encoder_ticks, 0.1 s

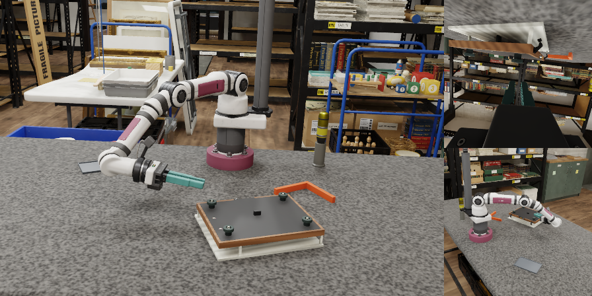R joints 35 83 45 11 138 -9, 457 -69 111, 7 99 -16, -100 6 -4, 11. Camera 1596 27 608, -94 -3 -33, -5 100 4
2446,2990,2563,2168,3623,1942,11

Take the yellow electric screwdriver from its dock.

2432,2917,2667,2149,3575,1860,11
